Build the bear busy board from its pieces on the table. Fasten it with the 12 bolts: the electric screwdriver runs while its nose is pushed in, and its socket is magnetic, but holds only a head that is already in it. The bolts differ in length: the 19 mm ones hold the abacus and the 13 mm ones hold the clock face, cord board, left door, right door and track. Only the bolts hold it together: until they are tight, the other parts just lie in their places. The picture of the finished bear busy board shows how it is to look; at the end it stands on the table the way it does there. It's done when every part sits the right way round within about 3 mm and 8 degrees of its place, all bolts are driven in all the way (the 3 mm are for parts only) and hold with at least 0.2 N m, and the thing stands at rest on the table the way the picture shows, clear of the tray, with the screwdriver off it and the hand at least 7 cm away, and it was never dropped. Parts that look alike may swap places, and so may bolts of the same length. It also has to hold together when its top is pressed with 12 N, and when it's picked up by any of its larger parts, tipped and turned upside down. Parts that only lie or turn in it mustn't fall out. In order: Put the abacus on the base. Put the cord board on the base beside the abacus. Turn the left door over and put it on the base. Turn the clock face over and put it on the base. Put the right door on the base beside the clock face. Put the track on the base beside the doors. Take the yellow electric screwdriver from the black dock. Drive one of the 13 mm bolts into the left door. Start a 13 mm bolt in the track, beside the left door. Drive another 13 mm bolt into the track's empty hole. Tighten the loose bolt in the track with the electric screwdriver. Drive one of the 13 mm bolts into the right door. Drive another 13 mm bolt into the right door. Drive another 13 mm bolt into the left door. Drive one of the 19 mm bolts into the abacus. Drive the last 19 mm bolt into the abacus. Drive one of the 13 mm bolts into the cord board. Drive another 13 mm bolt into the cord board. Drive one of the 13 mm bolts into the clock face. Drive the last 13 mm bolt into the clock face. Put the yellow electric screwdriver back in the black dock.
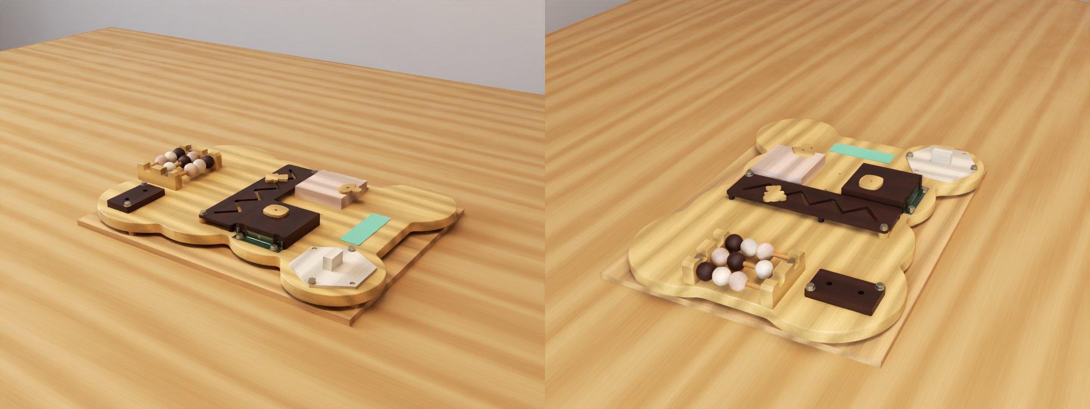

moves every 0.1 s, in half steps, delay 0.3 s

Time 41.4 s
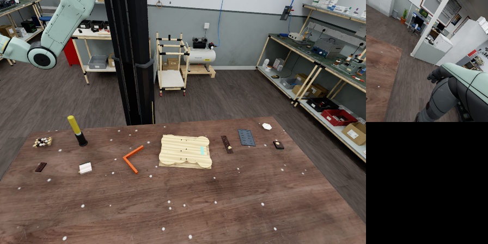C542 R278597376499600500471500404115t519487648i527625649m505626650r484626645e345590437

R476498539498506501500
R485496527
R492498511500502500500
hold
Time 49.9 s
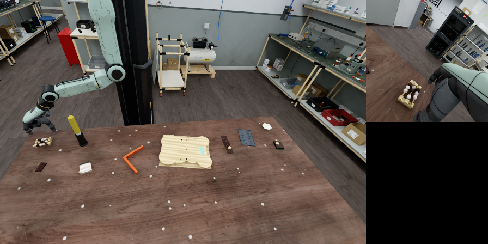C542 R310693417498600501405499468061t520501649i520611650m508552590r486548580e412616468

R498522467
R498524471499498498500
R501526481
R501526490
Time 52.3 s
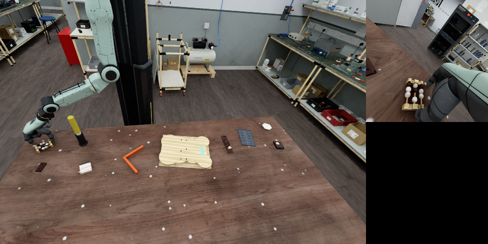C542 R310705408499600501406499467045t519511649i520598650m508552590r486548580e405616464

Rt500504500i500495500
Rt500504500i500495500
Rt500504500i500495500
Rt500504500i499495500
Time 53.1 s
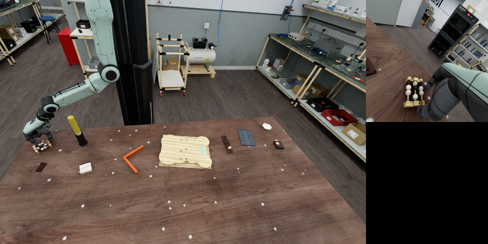C542 R310705408499600501406499467030t519520649i519586650m508552590r486548580e405616464

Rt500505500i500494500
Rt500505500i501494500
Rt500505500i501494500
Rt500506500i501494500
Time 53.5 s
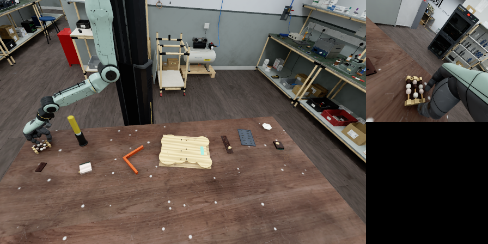C542 R310705408499600501406499467021t520526649i520579650m508552590r486548580e405616464

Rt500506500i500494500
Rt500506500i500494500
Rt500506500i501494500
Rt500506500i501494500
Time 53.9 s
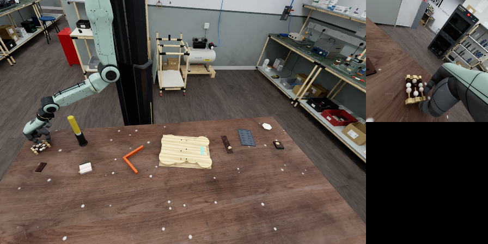C542 R310705408499600501406499467010t520532649i521572651m508552590r486548580e405616464

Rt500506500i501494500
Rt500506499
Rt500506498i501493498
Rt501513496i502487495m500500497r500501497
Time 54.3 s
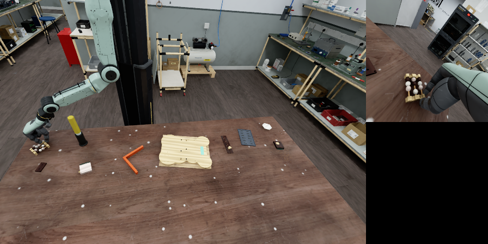C542 R310705408499600501405499467001t520539649i522565651m508552590r486548580e405616464

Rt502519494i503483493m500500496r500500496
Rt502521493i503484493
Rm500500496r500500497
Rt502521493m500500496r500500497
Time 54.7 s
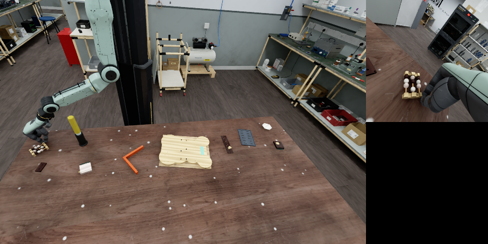C542 R310705408499600501405499467000t520543648i524556648m508552587r486549577e405616464

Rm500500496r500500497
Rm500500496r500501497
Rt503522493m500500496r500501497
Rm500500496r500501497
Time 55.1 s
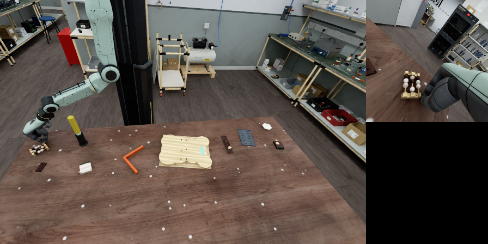C542 R310705408499600501405499467000t519544648i523556648m508552582r486549573e405616464

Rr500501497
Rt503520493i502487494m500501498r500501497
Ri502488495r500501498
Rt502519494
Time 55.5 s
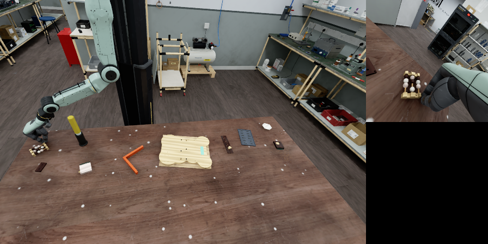C542 R310705408499600501405499467000t518544649i523556648m508552577r486550570e405616464

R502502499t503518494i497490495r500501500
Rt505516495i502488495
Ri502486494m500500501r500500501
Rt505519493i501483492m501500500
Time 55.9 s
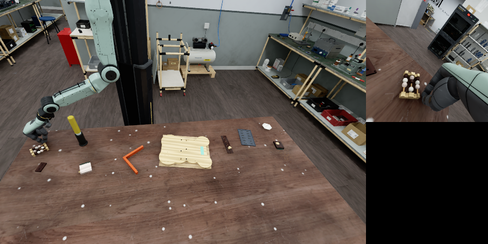C542 R310705408499600501405499467000t516547648i523558649m508553576r486551568e405616464

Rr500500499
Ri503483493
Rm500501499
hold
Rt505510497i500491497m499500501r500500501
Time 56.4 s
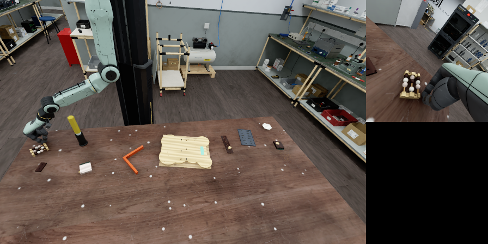C542 R310705408499600501405499467000t516548648i524558649m509553577r486551568e405616464

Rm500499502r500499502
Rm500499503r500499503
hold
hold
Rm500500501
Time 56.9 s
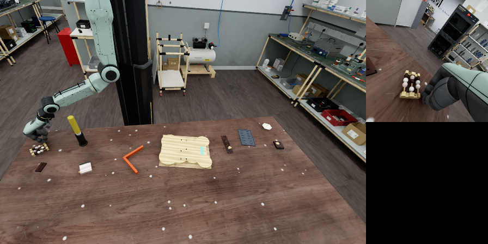C542 R310705408499600501405499467000t515547648i523558649m508553577r486551569e405616464

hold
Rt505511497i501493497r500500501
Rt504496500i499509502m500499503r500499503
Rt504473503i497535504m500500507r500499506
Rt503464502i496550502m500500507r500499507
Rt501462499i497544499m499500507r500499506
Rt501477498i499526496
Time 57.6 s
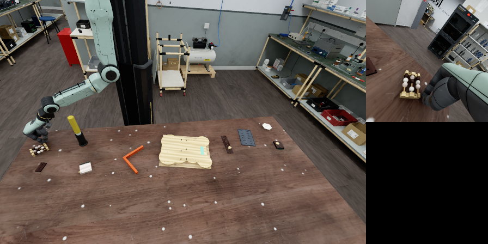C542 R310705408499600501405499467000t516544648i523559649m508553581r486550572e405616464

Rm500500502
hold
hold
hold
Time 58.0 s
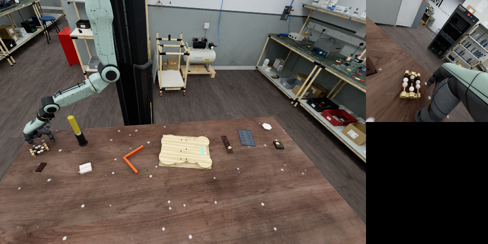C542 R310705408499600501406499467058t519503649i519609650m508552589r486548579e405616464

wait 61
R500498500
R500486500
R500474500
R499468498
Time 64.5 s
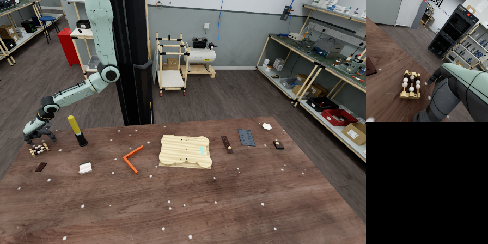C542 R310705408499600501405499467061t520501649i519611650m508553590r486548579e405616464

R499470498500496500500
R500478496500488500500
R501484490500482500500
R502486487500476500500
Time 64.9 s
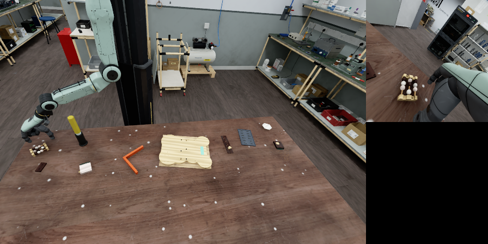C542 R310699408499600501406499466061t520501649i519611650m508553590r486548579e407616465

R501488486500470500500
R500488484499468498500
R502488483499470498500
R500490484500472500500
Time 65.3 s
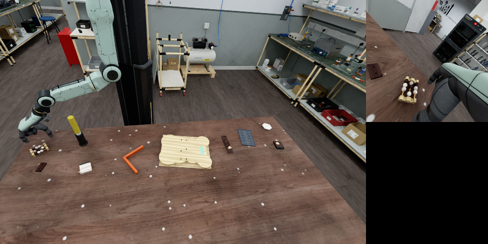C542 R310695405498600501414499450061t520501649i519611650m508553590r486548579e406616465

R501492486500476500500
R501494490499482498500
R502496495499488498500
R501498497500494500500
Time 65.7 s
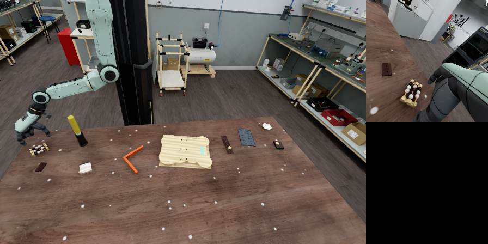C542 R310693402499600501427499432061t520501649i519611650m508553590r486548579e404616463

hold
hold
hold
hold
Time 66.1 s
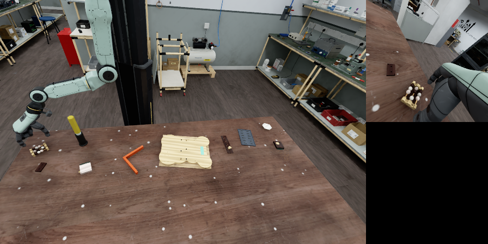C542 R310693401499600501431500428061t520501649i519611650m508553590r486548579e403616463

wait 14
R502504495
R505512484
R507522476
R509530475
R506534478498500501500
R503536489
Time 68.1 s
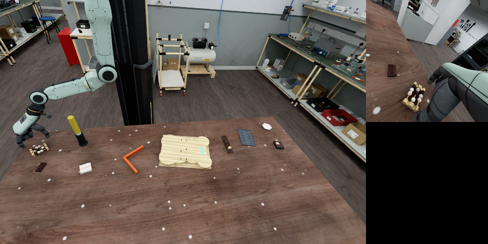C542 R311696398499600501431500428061t520501649i519611650m508553590r486548579e402616462

R501532497
R500524500
R498516501
hold
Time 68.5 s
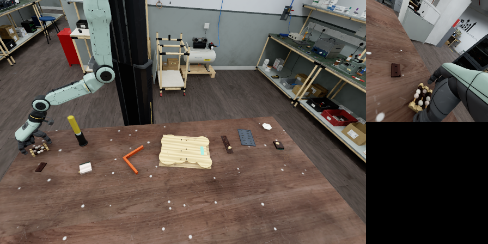C542 R312703395499600500431499428061t520501649i519611650m508553590r486548579e399616460

hold
hold
hold
hold
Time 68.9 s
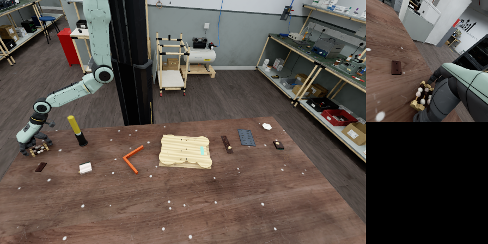C542 R312705395499600500431499428061t520501649i519611650m508553590r486548579e398616460

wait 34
Rt500502500i500498500
Rt500505500i500495500
Rt500508500i500492500
Rt500510500i500490500
Rt500501500i500499500
Rt500505500i501495500m500500498r500500499
Rt500510500i501491500m500499496r500500496
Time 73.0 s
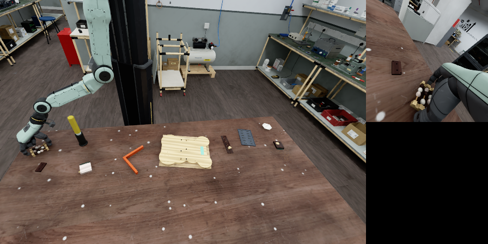C542 R312705395499600500431499428052t520507649i519604650m508553590r486548579e398616460

Rt500513499i501487499
Rm500500496r500500496
Rt501513499i501486499m500500496r500500497
Rt501514499m500500496r500500497
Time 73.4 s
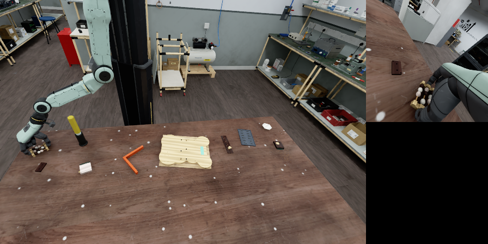C542 R312705395499600500431499428045t520511649i520600650m508552586r486549576e398616460

Rm500500496r500501497
Rm500500496r500501497
Rt500513499i501487499m500500496r500501497
Rm500501497r500501497
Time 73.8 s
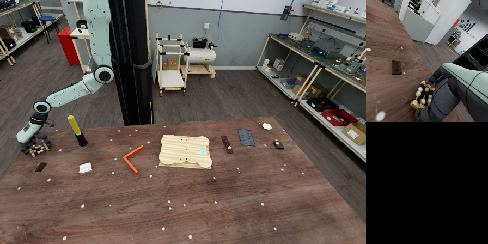C542 R312705395499600500431499428045t520511649i520600650m508552581r486549572e398616460

Ri501488500m500501498
Rm500502498r500501498
Rt501512500r500501499
Rt501512500i501487499r500501499
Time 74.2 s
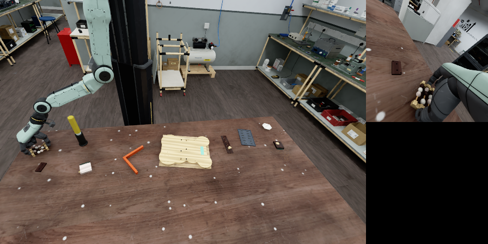C542 R312705395499600500431499428046t520511648i520600650m508553577r486550569e398616460

Rt501513500i501486499
hold
Rt501514499i501487499
hold
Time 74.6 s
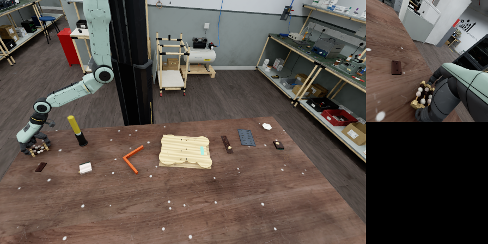C542 R312705395499600500431499428046t520511649i520599650m508554576r486551567e398616460

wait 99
R500496500
R499484498
R500468500
R502448499500498500500
R504440498502494499500
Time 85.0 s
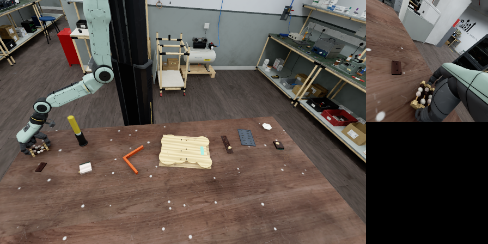C542 R312705395499600500431499428046t520511649i520600650m508554576r486552567e399616460

R513452495504484498500
R523470492506472499500
R525480488506466499500
R527486487506464499500
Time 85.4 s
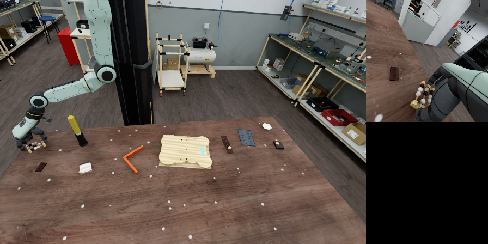C542 R313693395499600501433500426046t520511649i520600650m508554576r486552567e402616462

R529488486508464498500
R531488485508464498500
R530490488506464499500
R530490488505464497500
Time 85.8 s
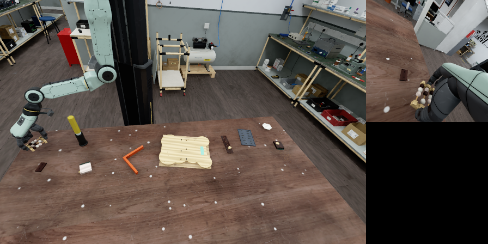C542 R319689392498600506455504411046t520511649i520600650m508554576r486552567e401616461

R532490487507464496500
R531490485508464498500
R529490486508464498500
R528490489508464498500
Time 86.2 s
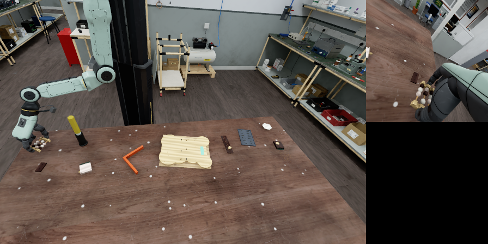C542 R326687390497599510481510402046t520511649i520600650m508554576r486552567e399616460

R530490488506464499500
R532488487506464499500
R533488489508464498500
R532490487507464496500
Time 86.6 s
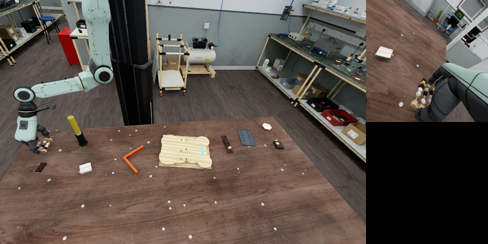C542 R332685387493599515509516402046t520511649i520600650m508554576r486552567e397615458

R530490488507464496500
R530488488508464498500
R530488488508464498500t502514499
R530488488506464499500
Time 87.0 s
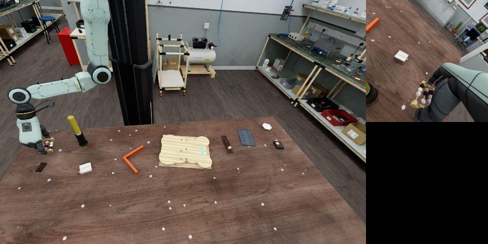C542 R339682384489598518536521409046t520511649i520600650m508554576r486552567e394615454

R531490490506464499500
R535492492508464498500t500513499
R541494496507464496500
R550496500504464495500
